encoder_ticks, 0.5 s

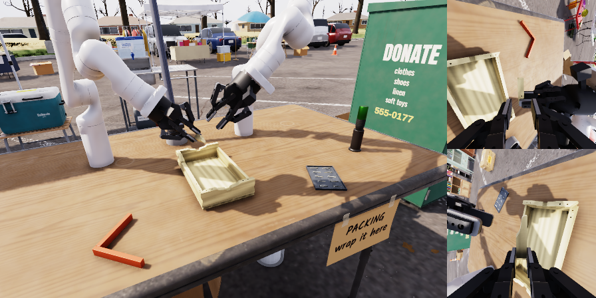R joints 21 21 8 127 -81 43 62, 413 -37 194, 14 69 -71, 19 -72 -67, 16. L joints -22 40 -54 98 -16 48 0, 458 30 243, -14 -68 -72, -15 -70 70, 32. Camera 1073 -218 460, -83 35 -43, 41 91 -4
2282,2288,2142,3491,1130,2541,2756,16,1797,2508,1429,3158,1870,2595,2047,32

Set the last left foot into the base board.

2282,2288,2142,3491,1131,2541,2755,0,1836,2528,1441,3193,1866,2519,2042,32
